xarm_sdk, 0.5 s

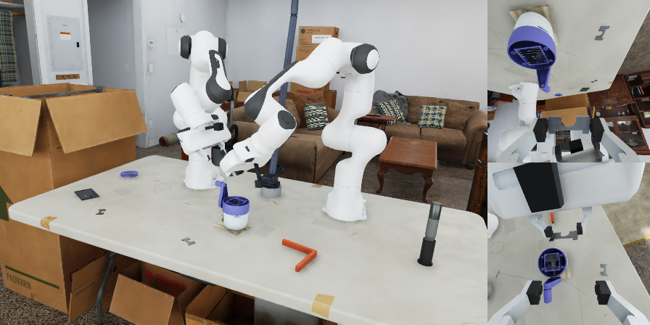R 472 -51 300, 12 62 -77, 94 -33 -12, 62. L 489 41 257, -14 -66 -74, 95 -31 9, 49. Camera 1617 576 662, -87 -39 -28, -42 91 4
right.set_servo_cartesian([472.4, -51.2, 300.1, -171.3, -38.4, 65.4])
right.set_gripper_position(662)
left.set_servo_cartesian([488.8, 40.9, 256.9, 173.1, 41.7, 67.4])
left.set_gripper_position(524)

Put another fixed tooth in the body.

right.set_servo_cartesian([474.0, -40.5, 287.6, -179.9, -41.1, 77.8])
left.set_servo_cartesian([484.2, 10.7, 265.4, 180.3, 45.0, 78.2])
left.set_gripper_position(426)
